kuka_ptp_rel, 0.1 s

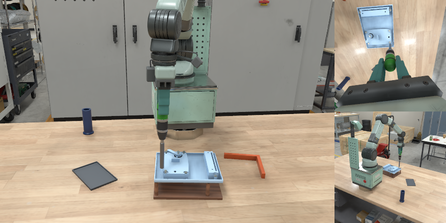R joints -4 30 -22 101 12 52 67, 467 -136 286, -1 -2 -100, 100 0 -1, 31. Camera 1257 -218 573, -93 11 -35, 11 99 1

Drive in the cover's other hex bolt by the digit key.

PTP_REL {A1 -0.12, A2 -0.04, A3 0.00, A4 0.03, A5 -0.02, A6 0.01, A7 0.13}
GRIP(0.4)
